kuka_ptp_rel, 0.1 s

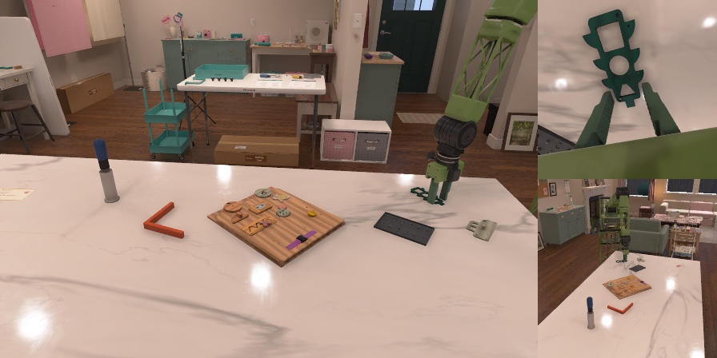R joints -1 66 99 -1 16 89, 877 19 4, 0 0 -100, -100 -6 0, 47. Torso joints 816. Base. Camera 1779 726 593, -35 -82 -45, -92 39 0

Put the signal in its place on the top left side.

PTP_REL {A1 -0.03, A2 -0.23, A3 0.11, A4 0.00, A5 0.13, A6 0.03}
